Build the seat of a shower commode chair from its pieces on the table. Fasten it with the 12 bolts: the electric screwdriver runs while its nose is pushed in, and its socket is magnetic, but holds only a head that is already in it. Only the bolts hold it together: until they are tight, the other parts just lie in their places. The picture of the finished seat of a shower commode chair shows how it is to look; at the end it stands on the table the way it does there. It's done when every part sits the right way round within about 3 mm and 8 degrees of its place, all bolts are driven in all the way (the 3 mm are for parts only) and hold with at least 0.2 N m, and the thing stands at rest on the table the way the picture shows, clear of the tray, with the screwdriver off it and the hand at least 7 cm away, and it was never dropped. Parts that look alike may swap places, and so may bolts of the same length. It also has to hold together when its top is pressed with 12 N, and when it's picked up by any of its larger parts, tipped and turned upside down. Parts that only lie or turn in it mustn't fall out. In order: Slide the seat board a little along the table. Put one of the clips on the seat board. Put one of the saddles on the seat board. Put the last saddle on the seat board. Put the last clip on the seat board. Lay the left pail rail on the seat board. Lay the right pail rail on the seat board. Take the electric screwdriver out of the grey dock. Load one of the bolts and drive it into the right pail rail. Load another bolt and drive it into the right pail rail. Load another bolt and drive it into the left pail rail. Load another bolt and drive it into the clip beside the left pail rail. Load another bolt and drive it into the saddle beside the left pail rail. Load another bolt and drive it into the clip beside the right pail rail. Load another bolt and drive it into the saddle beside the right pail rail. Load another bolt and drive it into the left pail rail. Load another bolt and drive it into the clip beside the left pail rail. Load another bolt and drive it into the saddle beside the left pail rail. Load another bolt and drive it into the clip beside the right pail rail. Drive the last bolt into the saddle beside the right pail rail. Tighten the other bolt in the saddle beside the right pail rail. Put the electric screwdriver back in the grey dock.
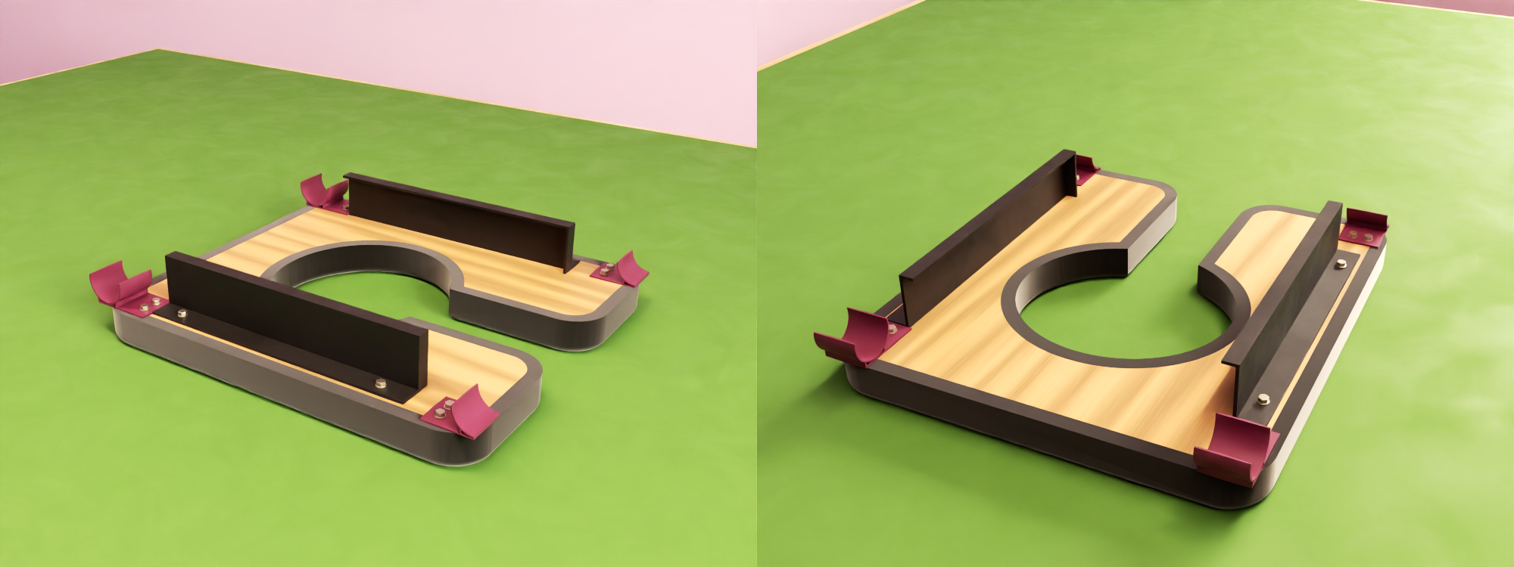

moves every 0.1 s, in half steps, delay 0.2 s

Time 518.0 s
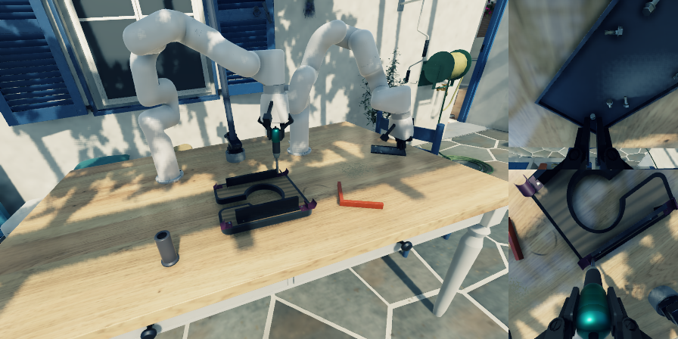C527 R513574457500600500406499535036e412485474 L669618508526596508471500596008e582490518

hold
hold
hold
hold
hold
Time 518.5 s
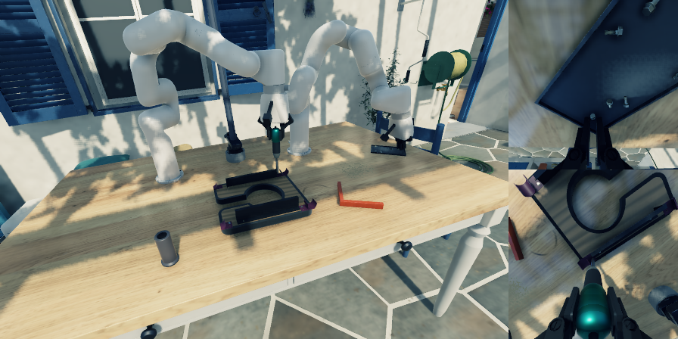C527 R513574457500600500406499535036e412485474 L669618508526596508471500596008e582490518

hold
hold
hold
hold
hold
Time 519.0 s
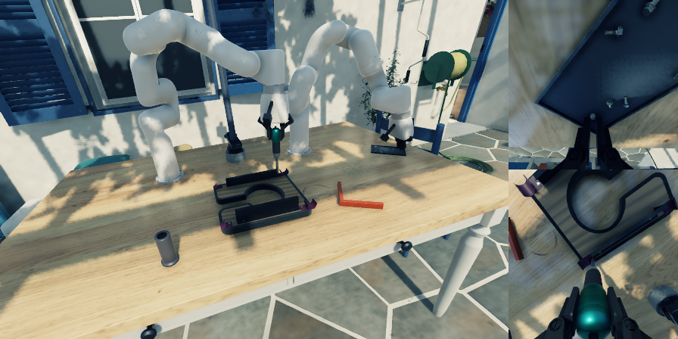C527 R513574457500600500406499535036e412485474 L669618508526596508471500596008e582490518

hold
hold
hold
hold
hold
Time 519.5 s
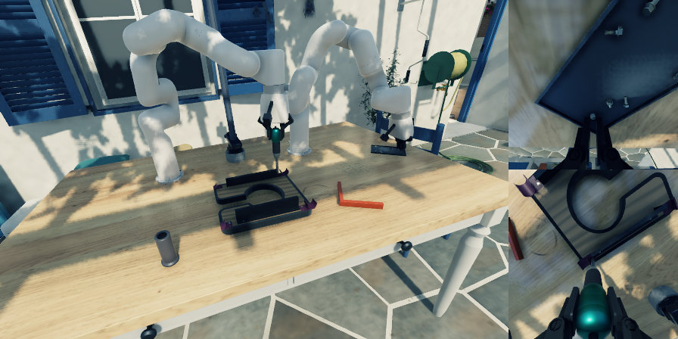C527 R513574457500600500406499535036e412485474 L669618508526596508471500596008e582490518

hold
hold
hold
hold
hold
